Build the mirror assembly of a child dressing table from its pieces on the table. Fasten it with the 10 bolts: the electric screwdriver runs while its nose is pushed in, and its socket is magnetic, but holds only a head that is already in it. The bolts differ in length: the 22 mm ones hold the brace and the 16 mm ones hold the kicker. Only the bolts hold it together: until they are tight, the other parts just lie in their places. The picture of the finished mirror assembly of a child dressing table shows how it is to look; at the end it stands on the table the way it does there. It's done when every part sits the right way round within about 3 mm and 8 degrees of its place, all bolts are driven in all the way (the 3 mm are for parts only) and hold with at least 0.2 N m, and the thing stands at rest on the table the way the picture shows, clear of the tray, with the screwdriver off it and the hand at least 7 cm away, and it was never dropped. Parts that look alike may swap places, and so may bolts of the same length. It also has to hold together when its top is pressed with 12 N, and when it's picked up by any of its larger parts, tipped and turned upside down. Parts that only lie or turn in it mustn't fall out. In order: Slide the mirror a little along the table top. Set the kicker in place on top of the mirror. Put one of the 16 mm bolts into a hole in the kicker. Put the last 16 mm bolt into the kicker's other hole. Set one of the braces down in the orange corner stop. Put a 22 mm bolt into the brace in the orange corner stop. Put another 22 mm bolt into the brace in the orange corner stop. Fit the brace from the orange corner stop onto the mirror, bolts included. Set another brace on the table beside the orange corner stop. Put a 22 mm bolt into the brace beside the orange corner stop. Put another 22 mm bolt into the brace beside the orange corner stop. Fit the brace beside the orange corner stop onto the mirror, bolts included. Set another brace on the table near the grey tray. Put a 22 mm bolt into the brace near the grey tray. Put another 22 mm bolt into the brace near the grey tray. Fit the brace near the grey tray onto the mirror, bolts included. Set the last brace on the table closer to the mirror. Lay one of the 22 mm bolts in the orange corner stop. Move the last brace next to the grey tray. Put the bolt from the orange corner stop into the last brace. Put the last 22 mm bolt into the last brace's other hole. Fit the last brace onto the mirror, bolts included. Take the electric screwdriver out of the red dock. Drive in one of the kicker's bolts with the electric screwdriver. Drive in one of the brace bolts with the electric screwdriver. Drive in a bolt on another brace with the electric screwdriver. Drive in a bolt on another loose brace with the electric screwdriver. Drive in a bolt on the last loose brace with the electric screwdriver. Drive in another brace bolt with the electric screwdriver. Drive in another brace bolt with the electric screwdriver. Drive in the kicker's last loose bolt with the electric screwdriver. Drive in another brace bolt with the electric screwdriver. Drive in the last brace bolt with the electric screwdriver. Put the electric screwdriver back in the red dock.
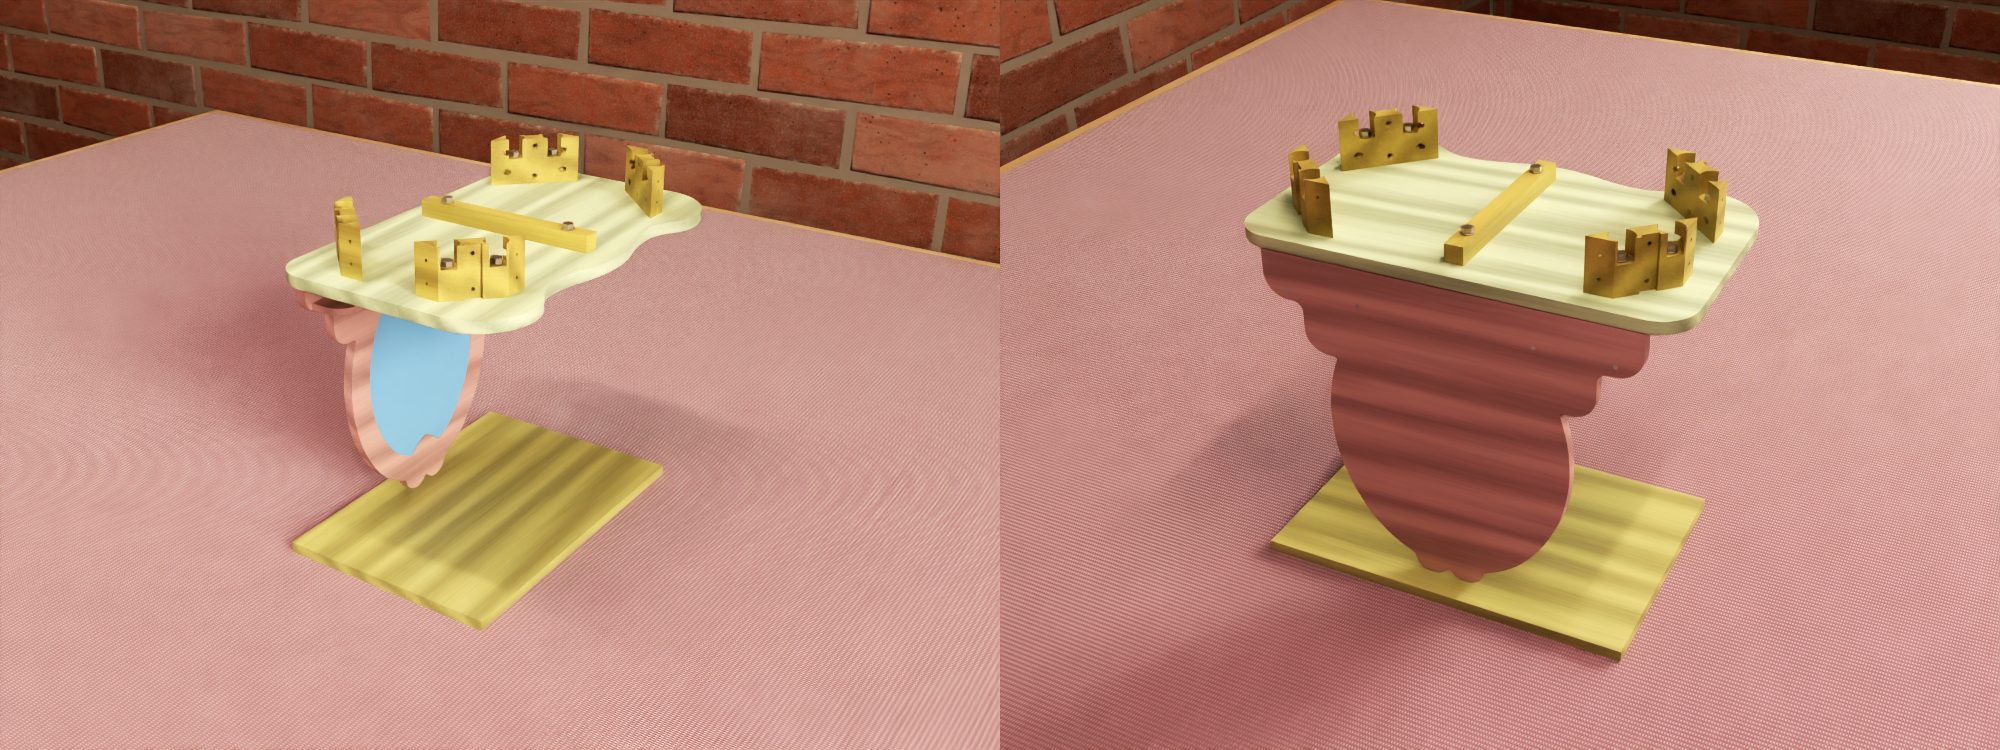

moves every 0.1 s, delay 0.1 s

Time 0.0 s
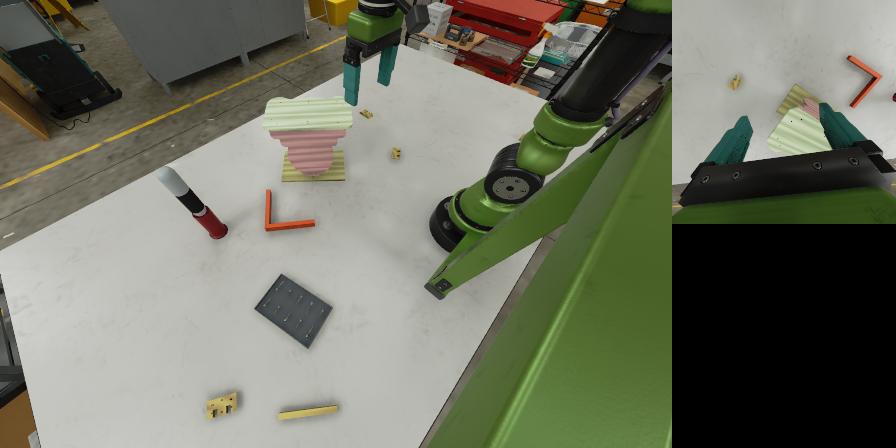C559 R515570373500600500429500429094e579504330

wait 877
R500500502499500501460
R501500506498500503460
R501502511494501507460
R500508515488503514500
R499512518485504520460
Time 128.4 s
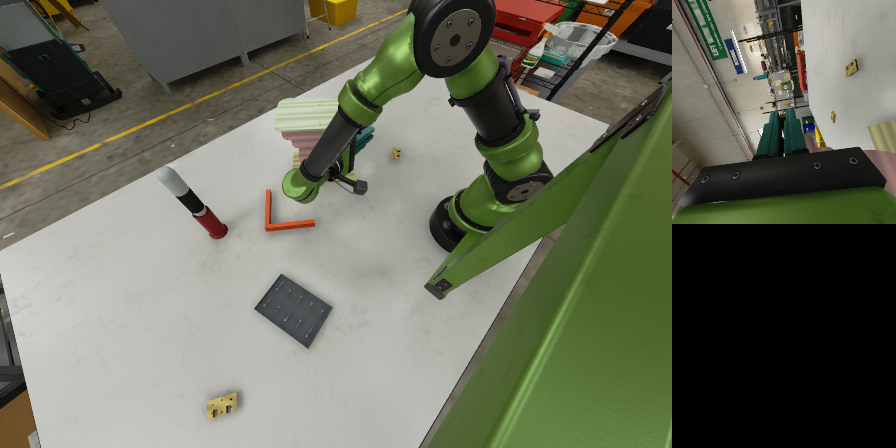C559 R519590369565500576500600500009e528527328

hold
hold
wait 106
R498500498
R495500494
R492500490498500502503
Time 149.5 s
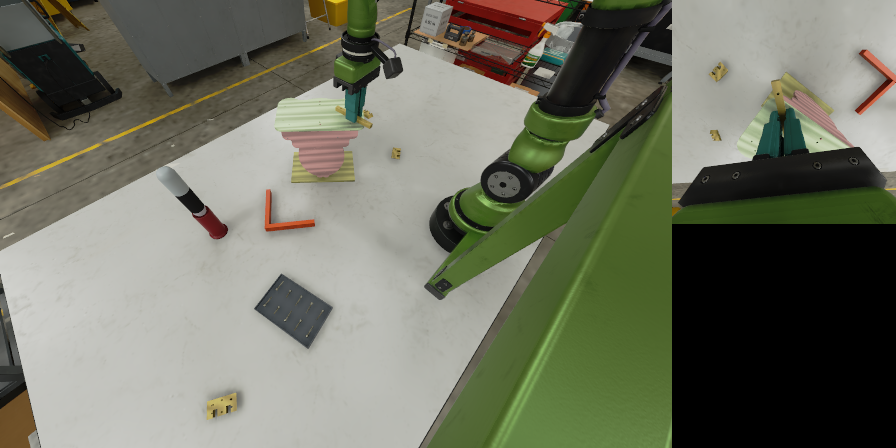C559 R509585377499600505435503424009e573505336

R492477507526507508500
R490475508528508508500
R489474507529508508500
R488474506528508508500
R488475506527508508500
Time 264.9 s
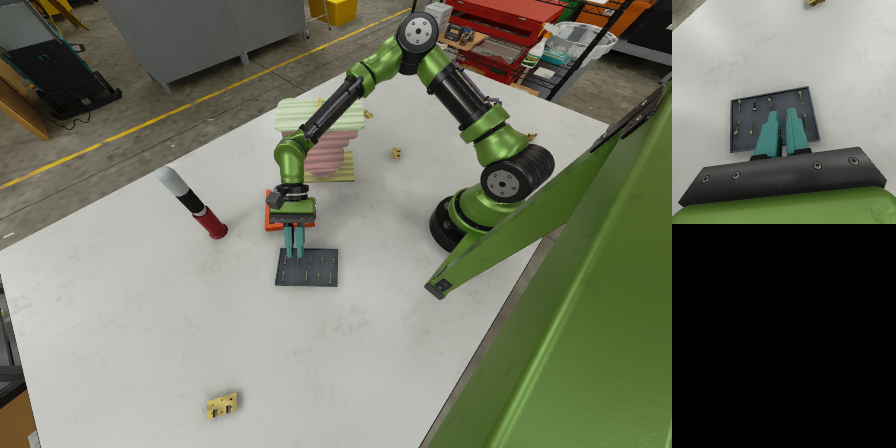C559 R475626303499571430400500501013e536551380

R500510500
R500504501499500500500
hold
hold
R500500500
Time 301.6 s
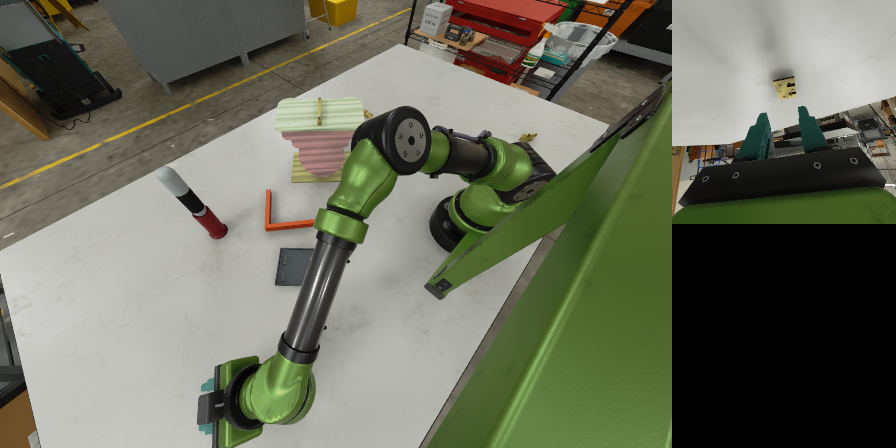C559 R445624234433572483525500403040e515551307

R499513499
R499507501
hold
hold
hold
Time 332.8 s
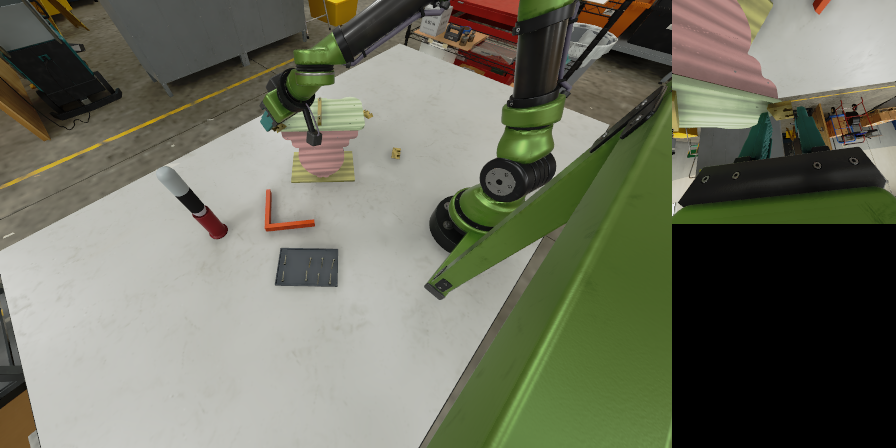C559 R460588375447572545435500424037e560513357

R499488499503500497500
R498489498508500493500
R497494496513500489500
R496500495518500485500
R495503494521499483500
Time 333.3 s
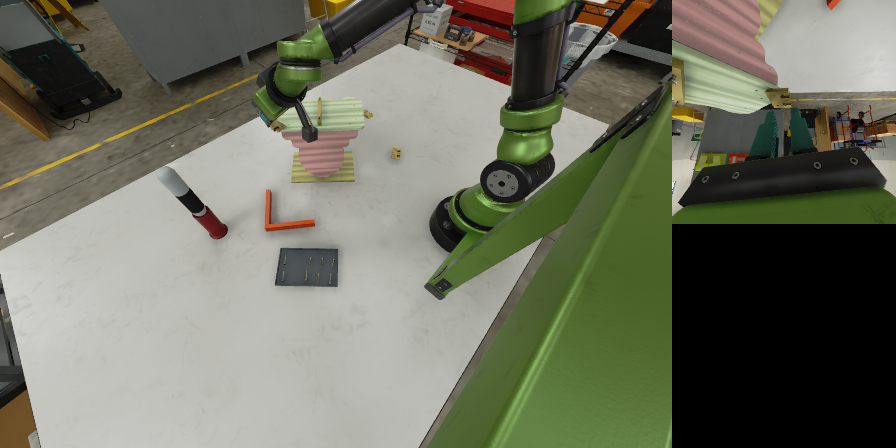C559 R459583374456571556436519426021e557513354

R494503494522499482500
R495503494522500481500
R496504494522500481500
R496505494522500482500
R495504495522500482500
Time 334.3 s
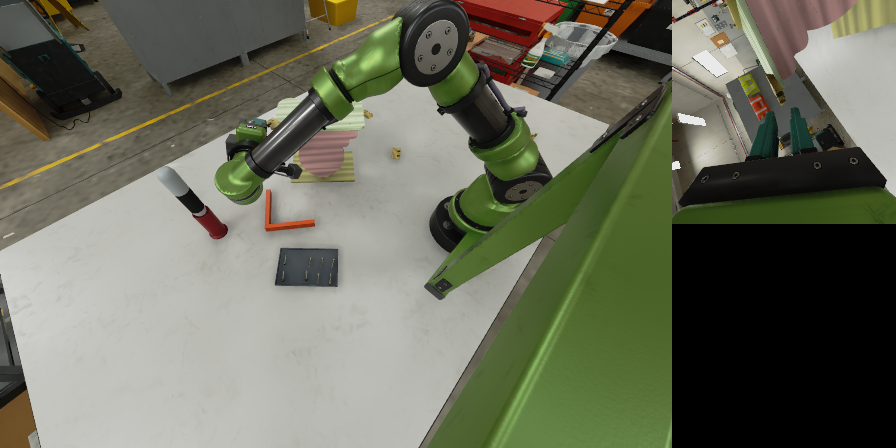C559 R454587368491522597480595477021e524532330

R497505496517499486500
R501504501512500490500
R505503507507500494500
R508502510503500497500
R507501509501500499500
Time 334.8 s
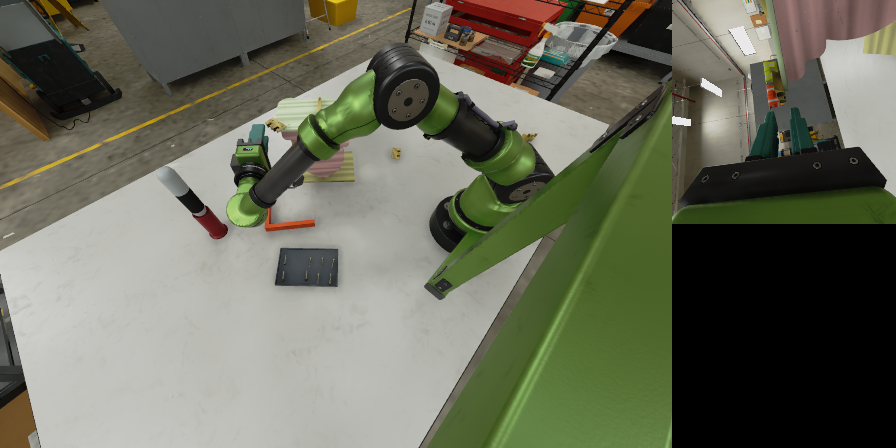C559 R454589368492501600500600499021e518540323

R505500505
hold
hold
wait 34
R501500501
R503500504
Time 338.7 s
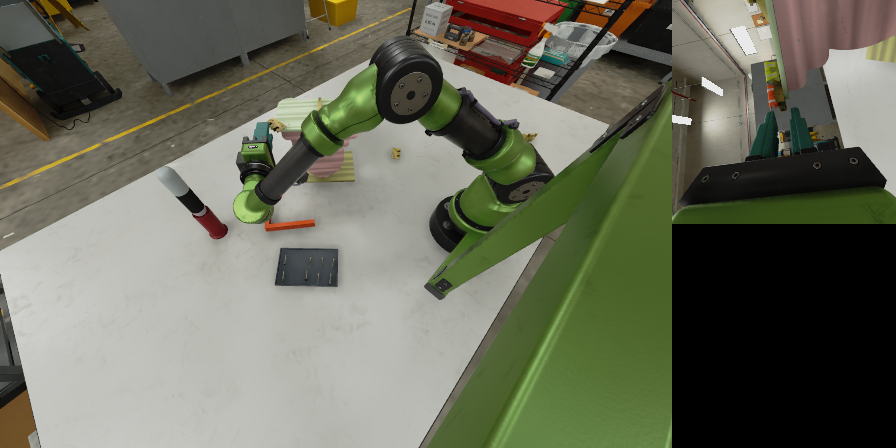C559 R456590370492500600500600500021e519539324

R504500506
R504500506
R503499504
R502499502
hold
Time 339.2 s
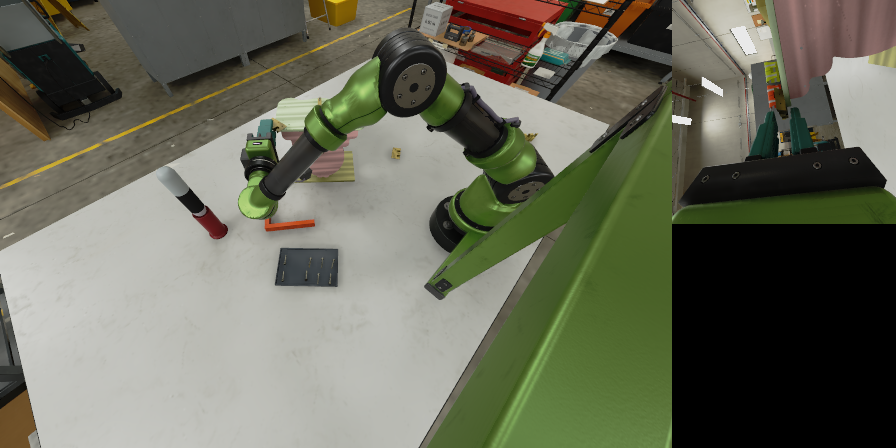C559 R458589372492500600500600500021e519537325

hold
R500500500500500500494
hold
hold
R500500500500500500495
hold
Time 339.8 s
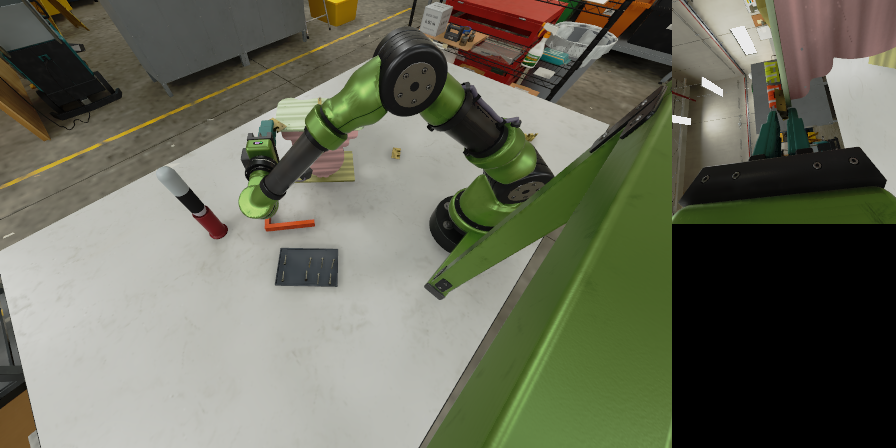C559 R458589372492500600500600500011e520537325

R500500500500500500497
hold
hold
hold
R500500500500500500497
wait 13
R500499500
R499494499
R499487498499501502500
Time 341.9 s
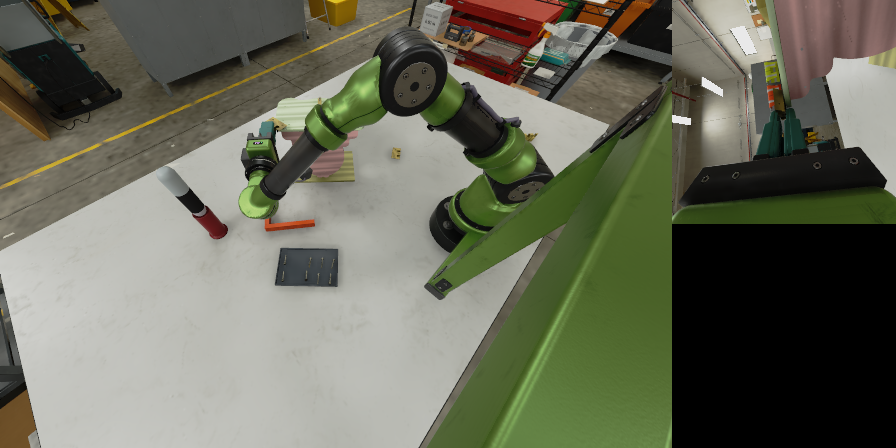C559 R458589372492500600500600500009e520537325

R501480494496502507500
R507478490492504513500
R516481485488507519500e517479506
R523489482486508522500
R526503482485508523500
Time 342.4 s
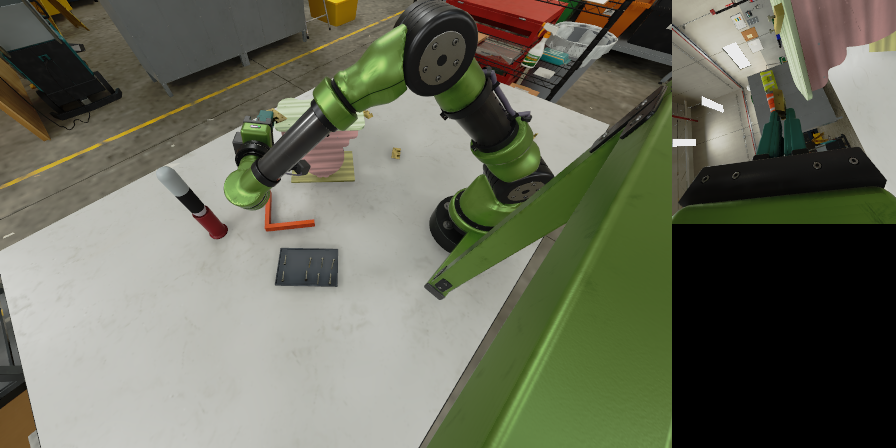C559 R461580368497511599481598489009e525530326

R525517483484508524500
R521527485484508524500
R516532487485509524500
R511536490485509524500
R508538492484508524500e501503524
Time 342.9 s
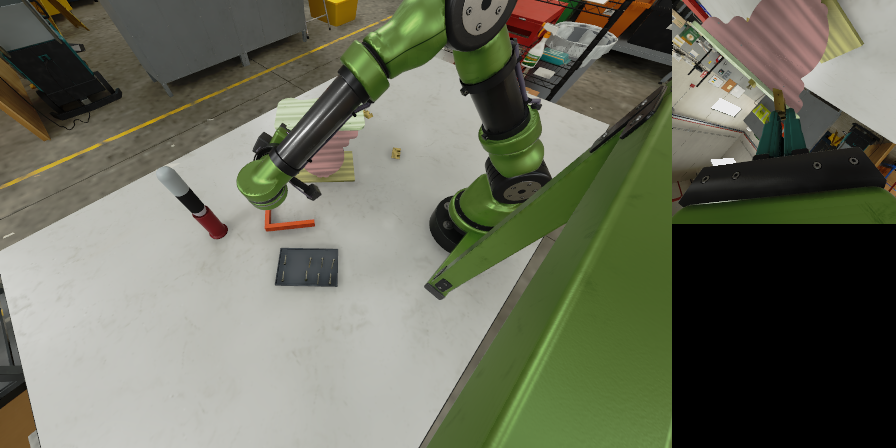C559 R473589359500539592439573470009e532523332

R506538494484508524500
R505537495484508524500
R503538495484508524500
R501537496485508523500
R500535496486508521500e499511526
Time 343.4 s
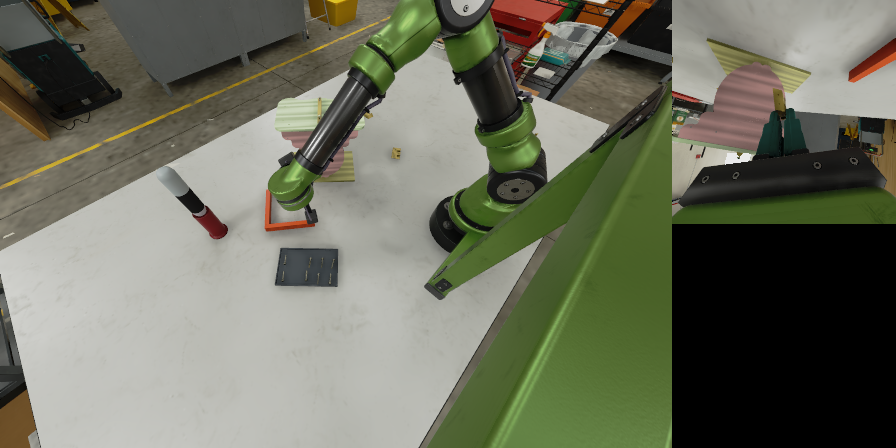C559 R476610356490562578411529465009e533526345

R499531497488506518500
R499525499493504510500
R500519499497502504500
R500514500
R500510500
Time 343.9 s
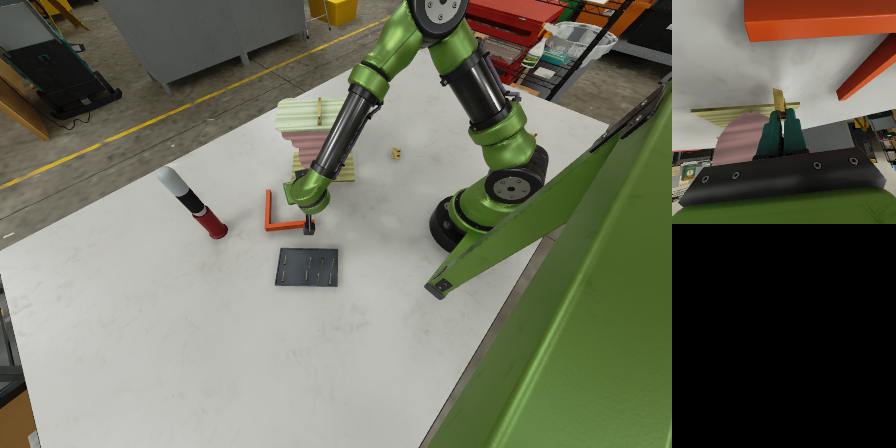C559 R476625355480571568404500472009e530531354

R500505500
hold
hold
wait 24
R500501500
R500502500
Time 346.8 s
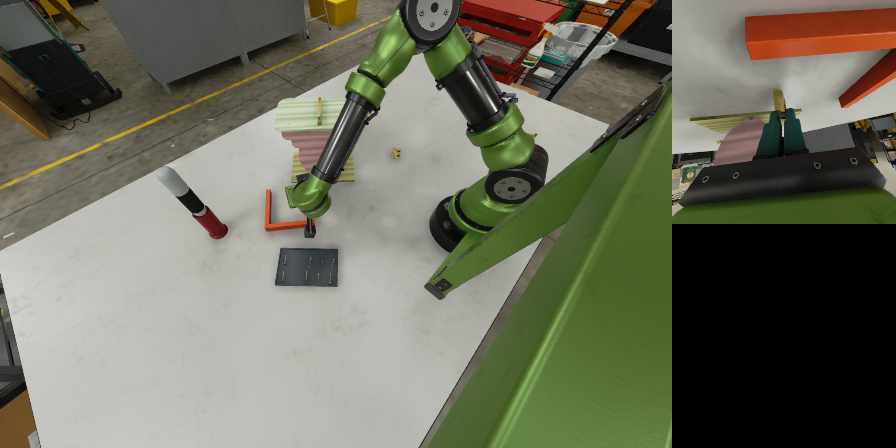C559 R476628355480571568404500472009e529533354

R500502500
R500502500
R500501500500499500510
hold
R500500500500500500500
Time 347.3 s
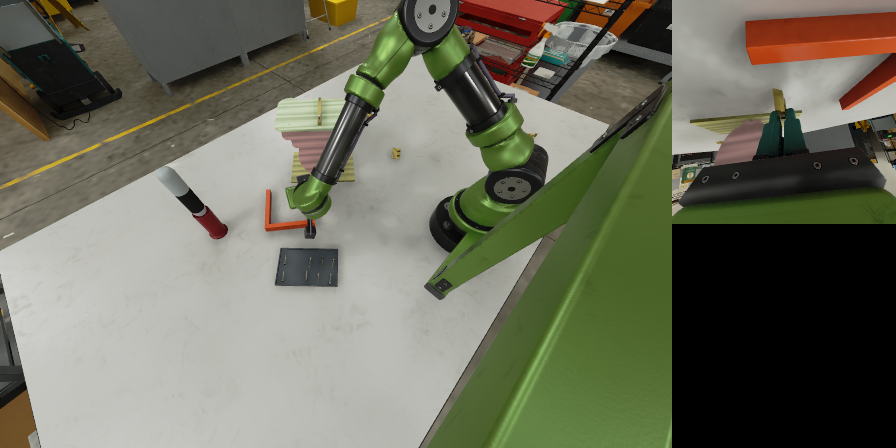C559 R476628355480571568404500471009e529533354

hold
hold
hold
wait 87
Re500497494
Re500491484
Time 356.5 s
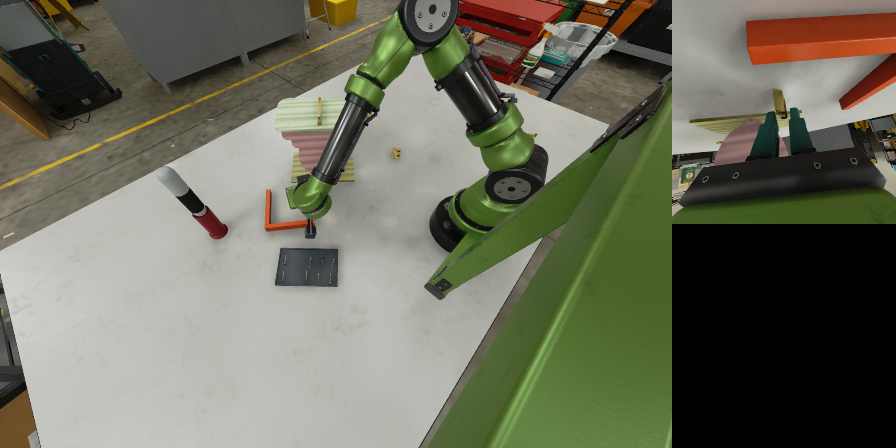C559 R476628355480571568404500471019e529533354

Re501488476
Re502488474
Re502489474
Re502491474
Re502492474
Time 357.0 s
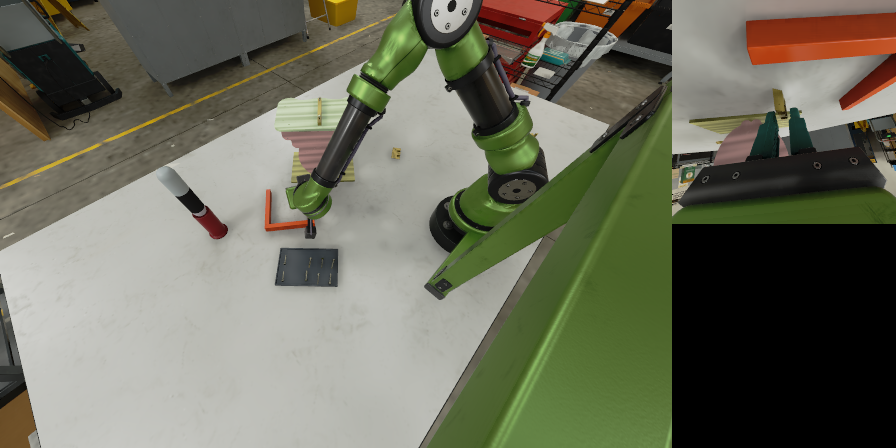C559 R476628355480571568404500471019e529528343

Re502493474
Re502496481
hold
hold
hold
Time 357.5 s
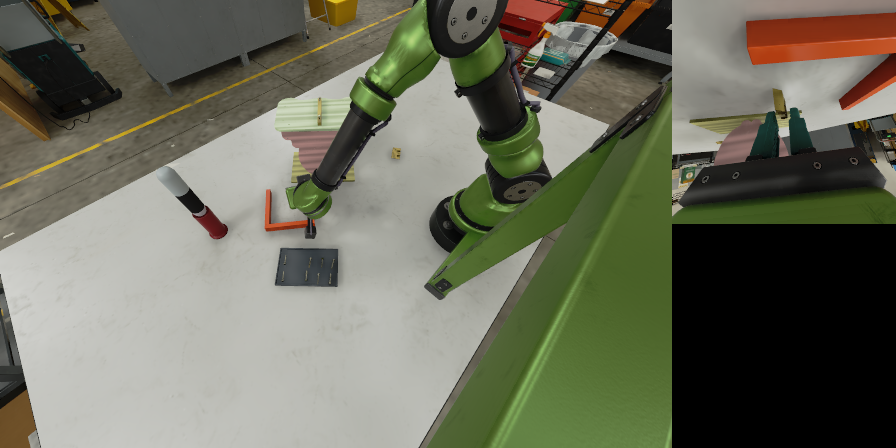C559 R476628355480571568404500471019e531525332

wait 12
R500498500
R500493499
R502488498499500500494
R508486494495501499500
R515487488490502499500
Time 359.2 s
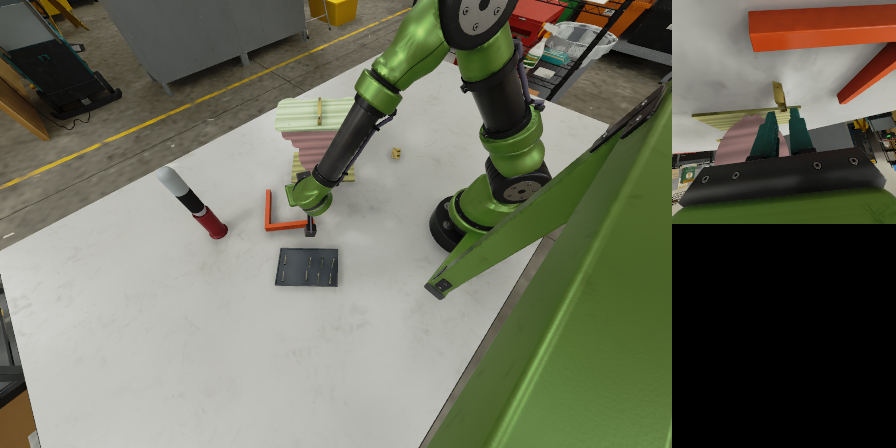C559 R477625354480572567404500471019e532523332

R524490479481503498504
R531493472473504496500
R534496468470505496500
R534497466470505496500
R534498463469505496500
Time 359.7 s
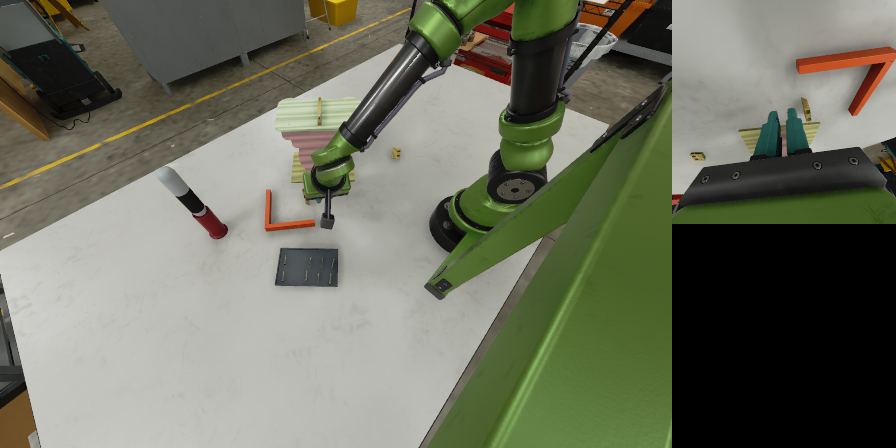C559 R491621341488594533402494479013e549512338

R532498461469505497500
R525499457470505497500
R515500454470505496500
R501502453469504496500e489513537
R489503454469504497500
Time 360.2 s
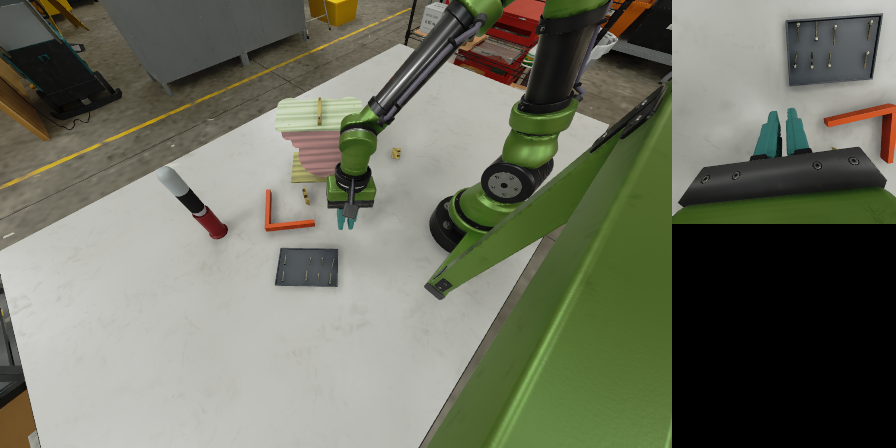C559 R504620318494598479401493492013e562509343

R479504456469505497500
R474505460469505496500
R472506464470505496500e464557553
R474509470474504497500
R481512479482503499500
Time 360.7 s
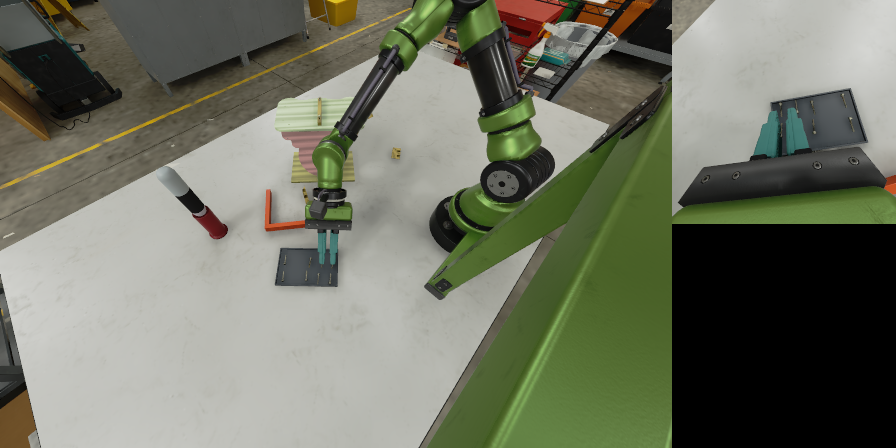C559 R492623297496573432400498504013e545529369

R489515487490502499500
R495513494495501500500
R499510499
hold
hold
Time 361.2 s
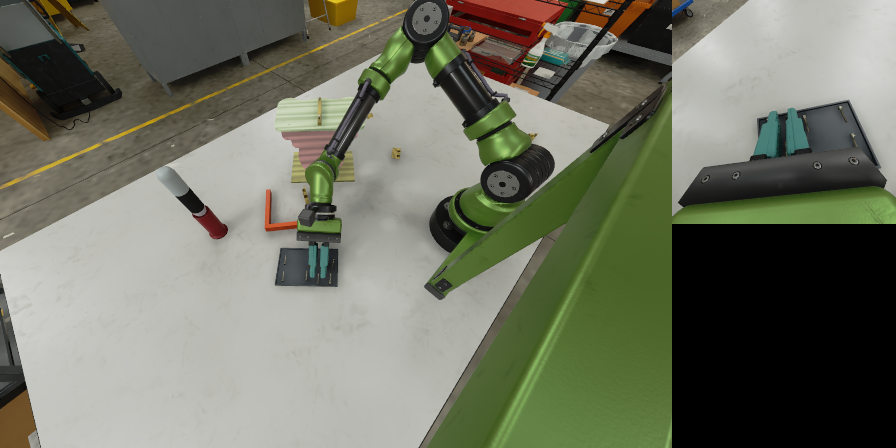C559 R488629292495563422400500506013e537545378

hold
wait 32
R500503500
R500506501500501500500
R499507501
R499506500
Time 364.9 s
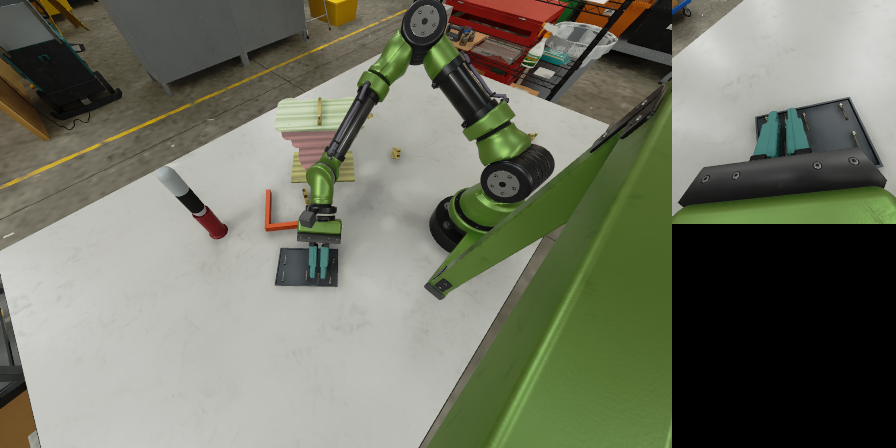C559 R488631293494563422400500507013e537546378

R500505500
R500503500
hold
hold
R500501500501500500497
hold
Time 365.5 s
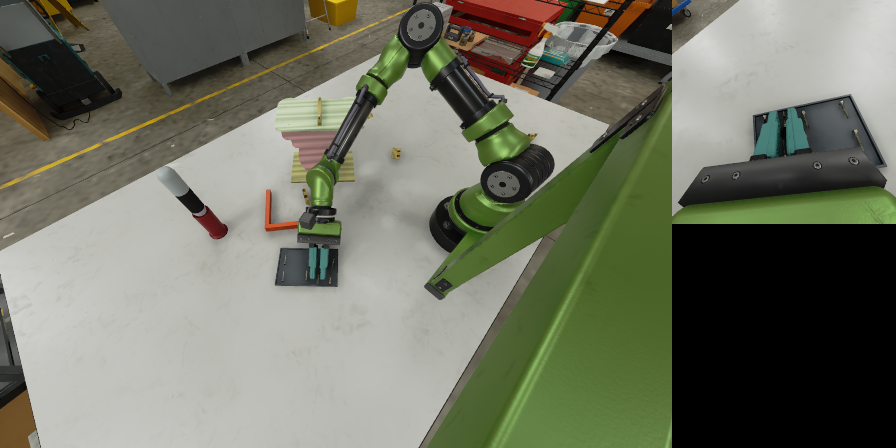C559 R488632293495563422400500507013e536547379

hold
hold
R500501500500500500497
hold
hold
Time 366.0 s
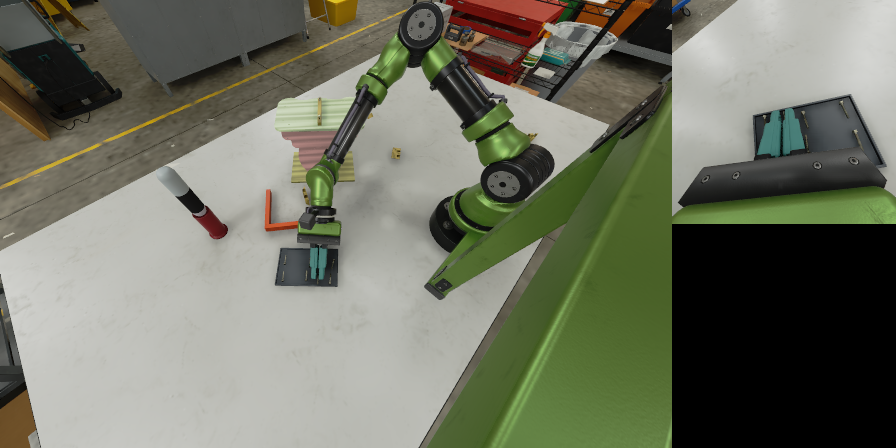C559 R488632293495563423400500507007e536547378

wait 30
R500500500
R500495501
R500489503501501499500
R498484507505504496500
R496483513510507492500
R494487521514510489500
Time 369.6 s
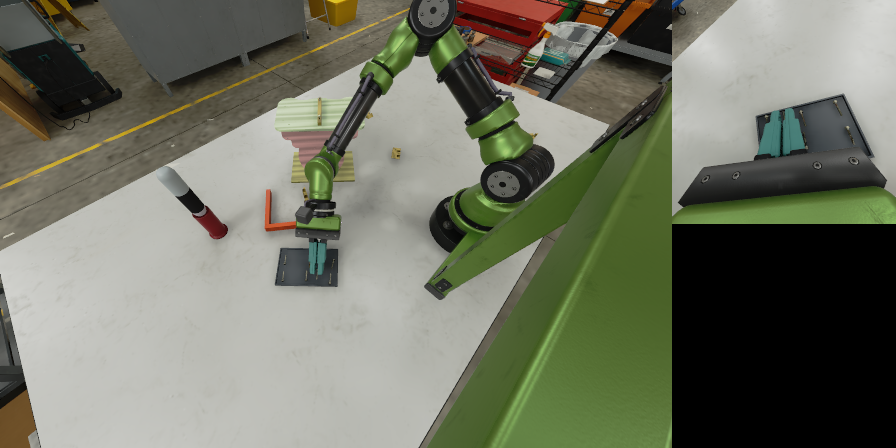C559 R487627295494567426401503511007e538542376

R493490527517513486500e508462463
R492491529519514485500
R492491530520515485500
R492493531520515485500
R493494532520515485500
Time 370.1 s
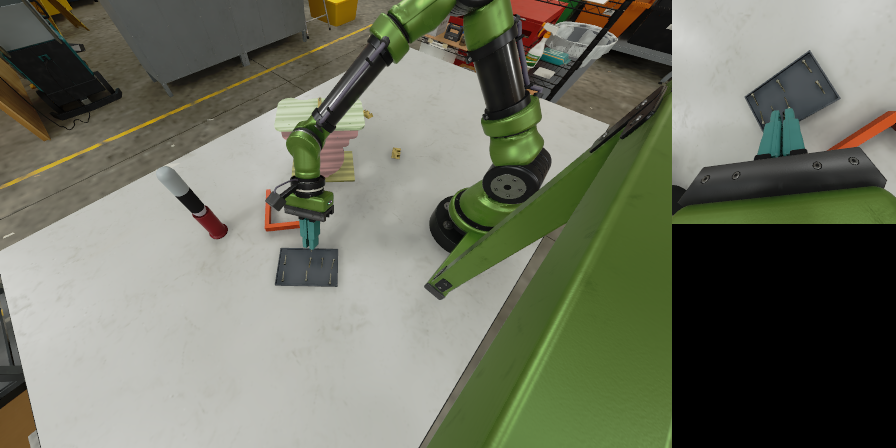C559 R483622310499589454410520539007e542523356

R493495532519514486500
R492496532519514486500
R492498532520514485500
R492498532520515485500
R493498532520515485500
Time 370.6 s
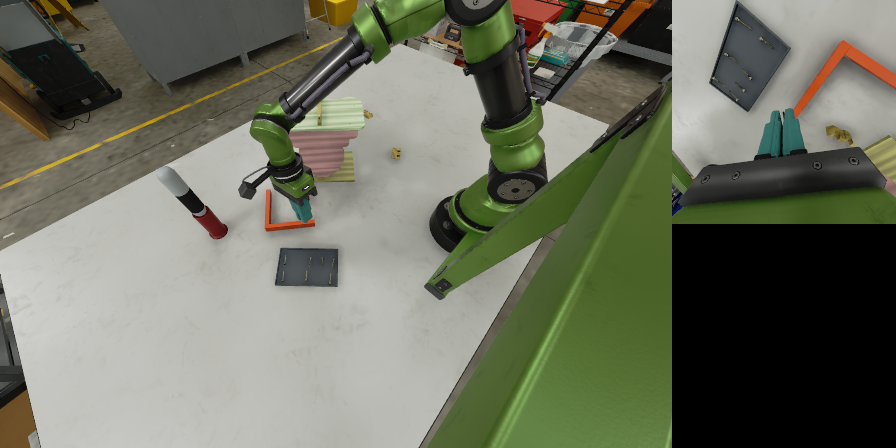C559 R479619327517598486431522569007e537522343

R495499532519514485500e476520492
R495501531519514485500
R495503530519514485500
R495506526518513486500
R496510521515511489500
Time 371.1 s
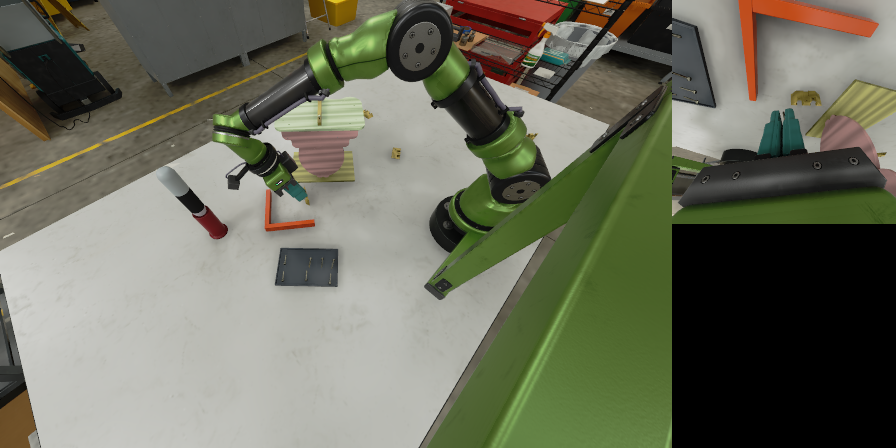C559 R476619344543589512458508590007e523533337

R498514513510507493500
R499516507505503496500
R500515503
R500510501
R500505500
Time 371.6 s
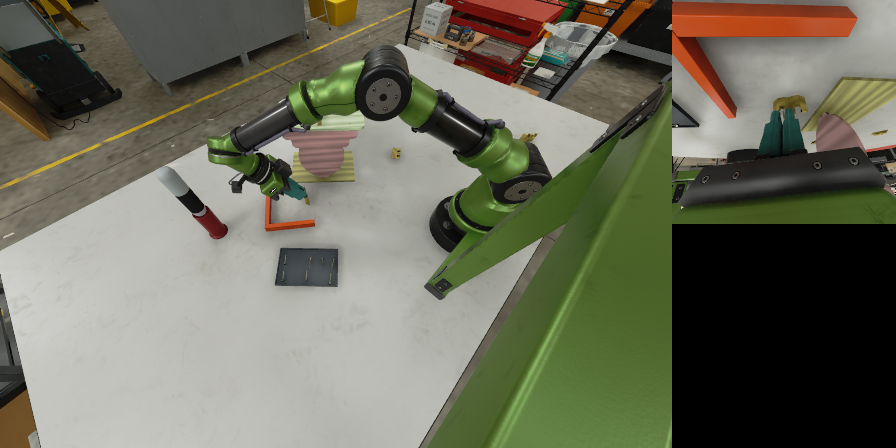C559 R475626350553583519467500594007e515545335

hold
hold
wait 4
R500500500500501500500
hold
hold
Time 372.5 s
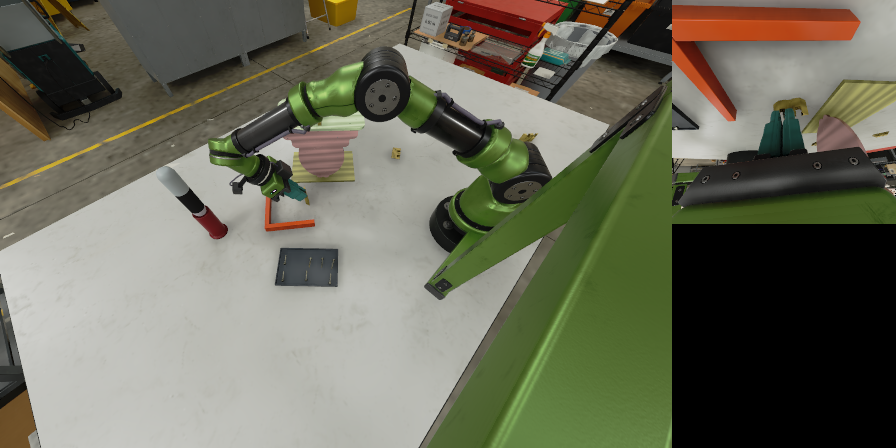C559 R475627349553583518468500595007e515546335

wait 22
R500501500
R501502500
R501503500
hold
R500502500
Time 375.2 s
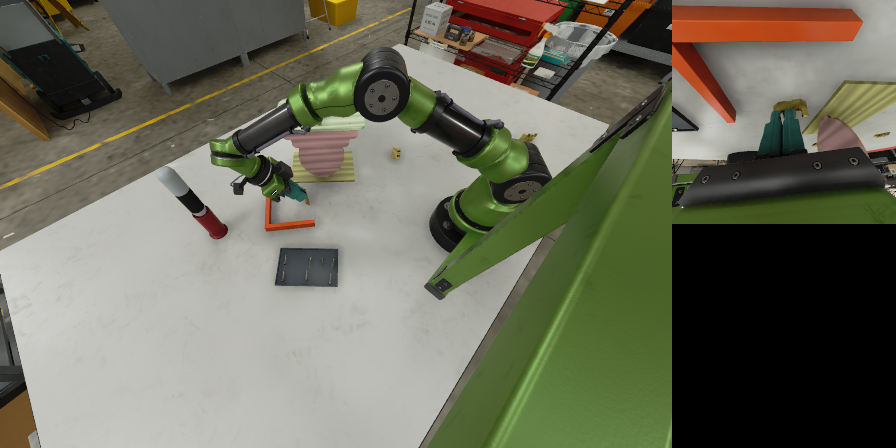C559 R475628350553583518468500595007e515546335

R500503500
hold
hold
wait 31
R501501500
R501500500
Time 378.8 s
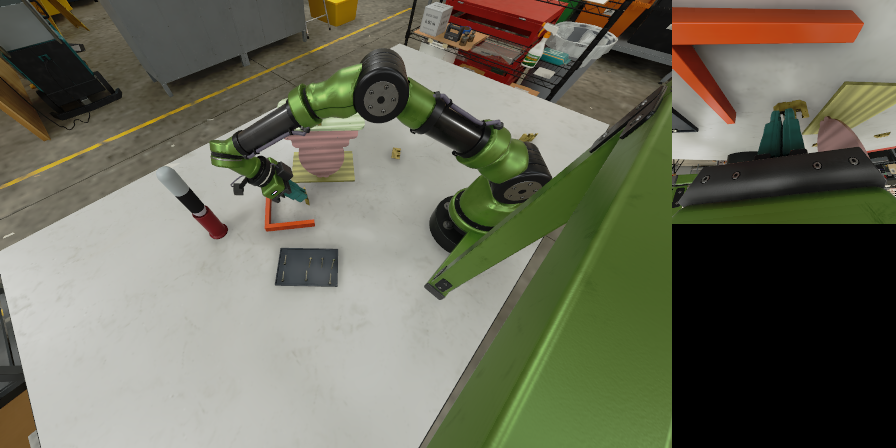C559 R475628350553583518468500595007e515546335

R501499499
hold
R500500500
R500502500
R500502500
R500502500
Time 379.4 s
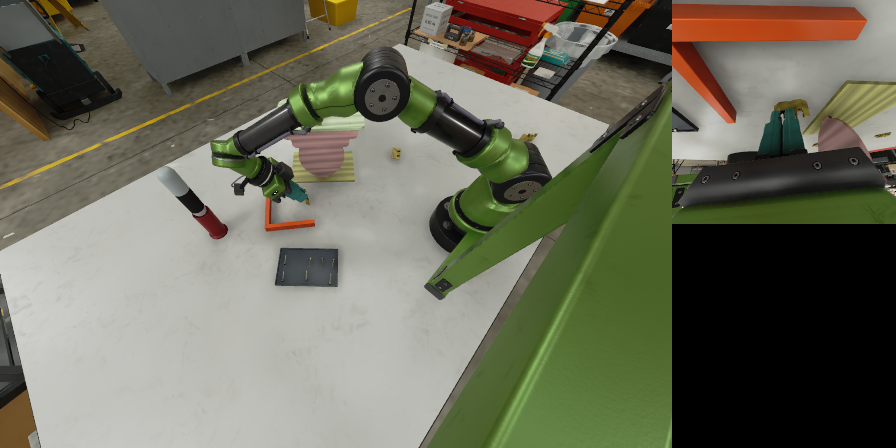C559 R476628349553583518468500595007e515546335

hold
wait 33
R500500501
hold
R500500500
hold
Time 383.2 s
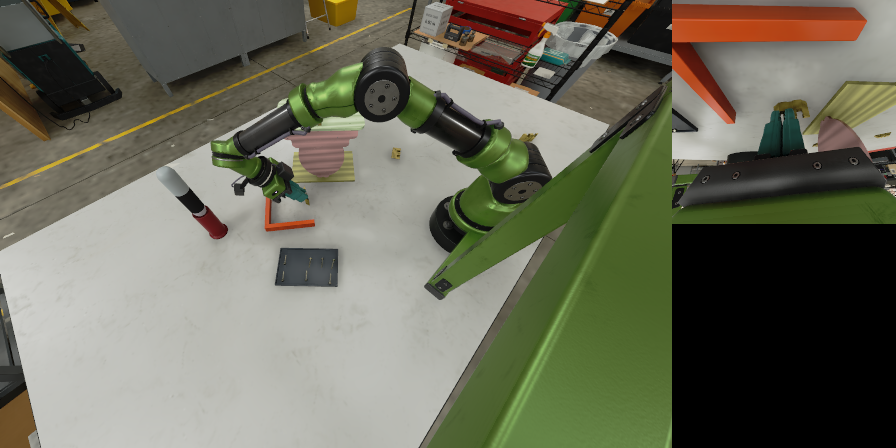C559 R476628349553583518468500595007e515546335

R499502499
hold
R500502500
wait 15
R500503501
hold
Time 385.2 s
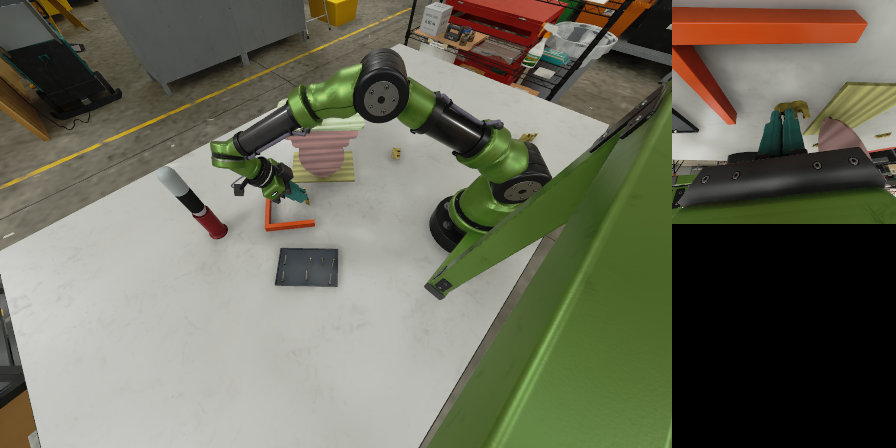C559 R475629349553583518468500595007e515546335

hold
hold
hold
hold
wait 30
R501500500
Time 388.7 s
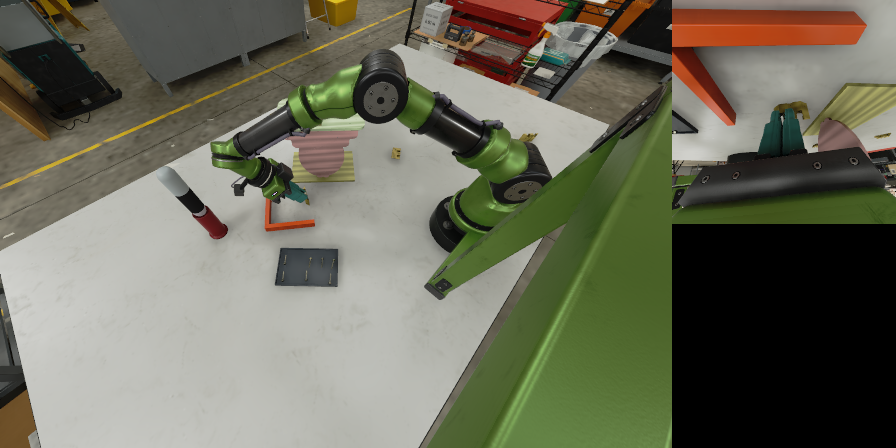C559 R475629349553583518468500595007e514547335

R501499500
hold
R500500501
R500501501
R500502501
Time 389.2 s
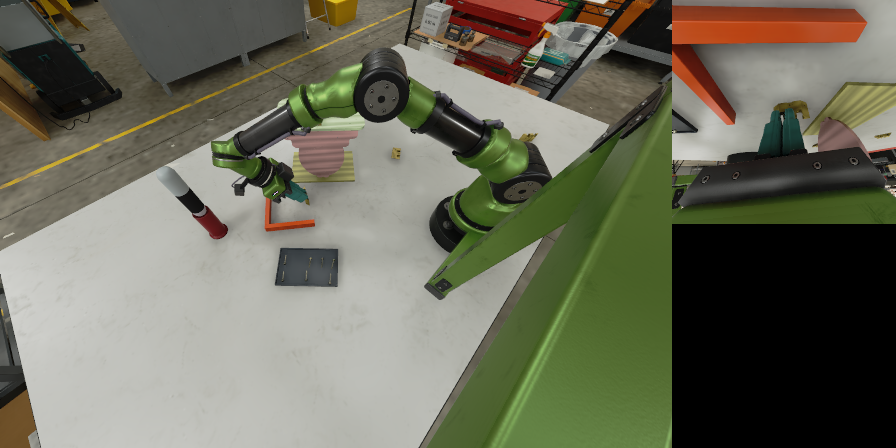C559 R476629350553583518468500595007e515546335

R500502500
R500502500
hold
R500502500
hold
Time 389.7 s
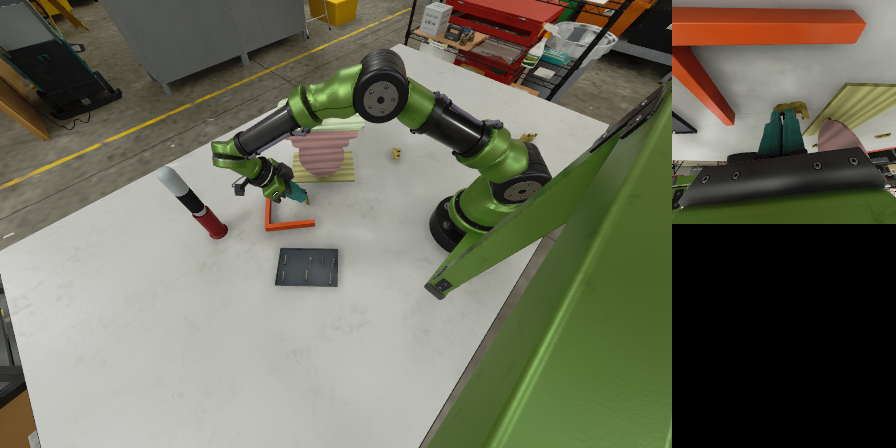C559 R476629350553583518468500595007e514547335

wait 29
R500501500
R500500499
R500498499
R500498498
hold
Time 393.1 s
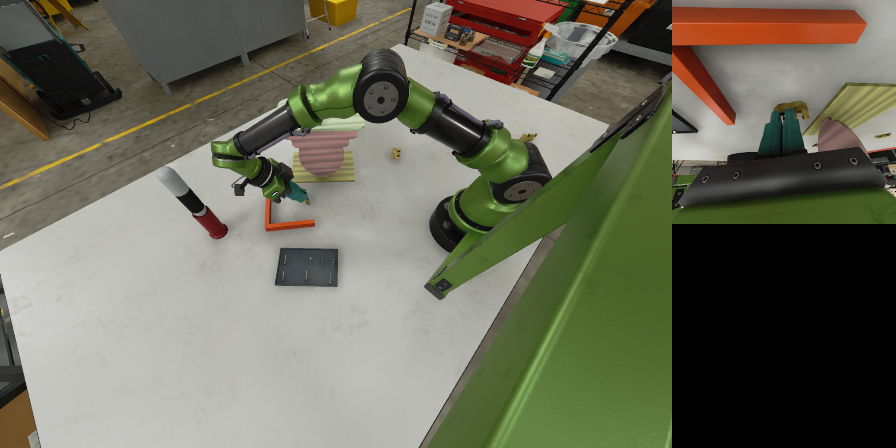C559 R476629349553583518468500595007e515546335

R499500499
R499501500
R500502501
R500502501
R500502500
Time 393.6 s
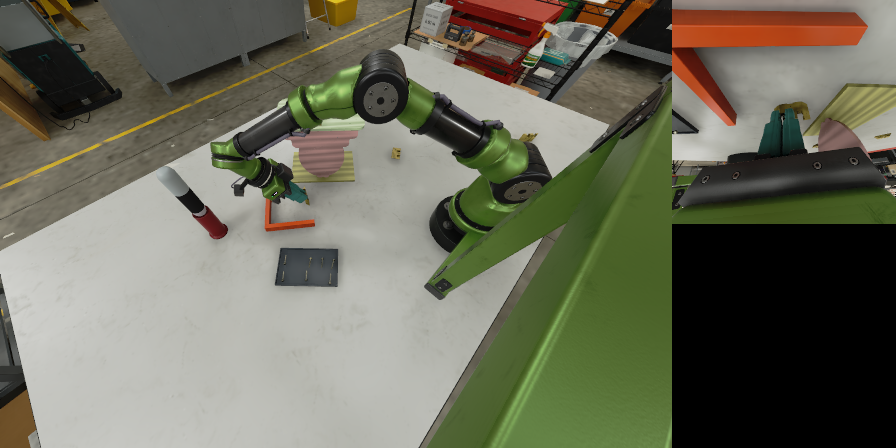C559 R475629349553583518468500595007e514547335

hold
hold
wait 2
R500501500500500500497
hold
hold
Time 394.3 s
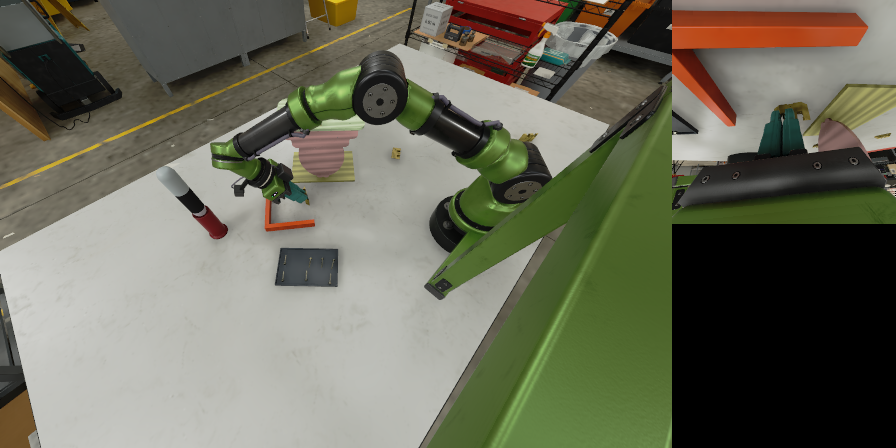C559 R475629349553583518468500595007e514547335

hold
hold
hold
hold
hold
hold
hold
hold
R500502500
R500503500
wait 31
R500502500
R500501500
R500500500
hold
hold
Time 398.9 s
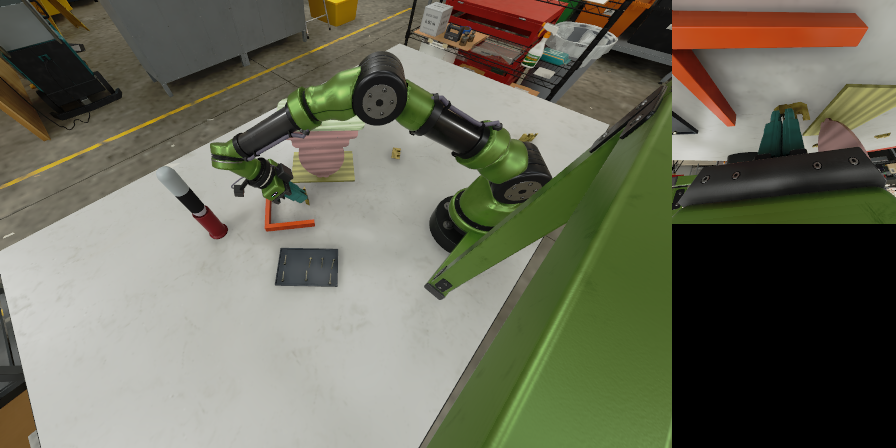C559 R475629349553583518468500595006e514547335

R500501500
hold
R500502499
hold
R500503499
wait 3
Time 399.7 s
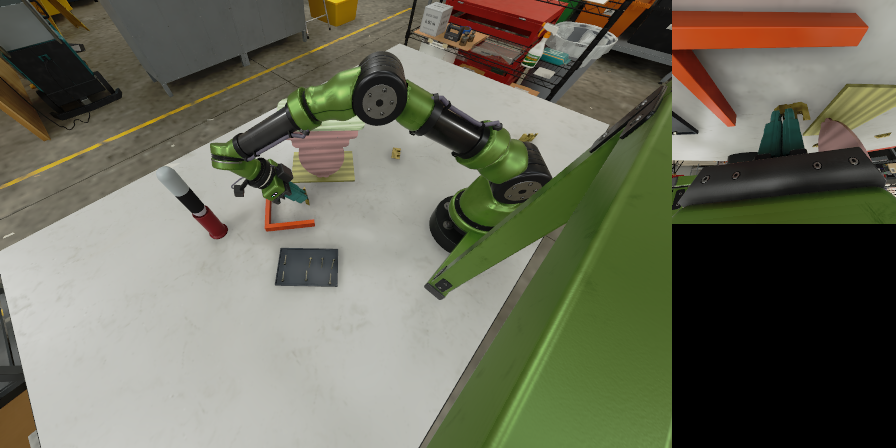C559 R475629349554582518468500595006e514547335

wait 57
R500501500
R500496500
R500489500498500501500
R501478500495500501500
R503469498491500501500
